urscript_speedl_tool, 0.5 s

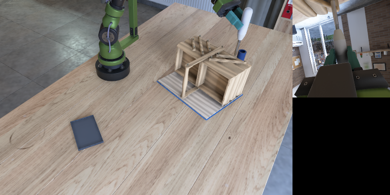R 372 452 884, 56 43 -70, 78 0 63, 33. Camera 1533, 0 69 72, 100 -1 0

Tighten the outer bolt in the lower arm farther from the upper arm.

speedl(in_tool([0.003, -0.005, -0.002, 0.00, 0.00, 0.00]), a=5)
rq_move(255)
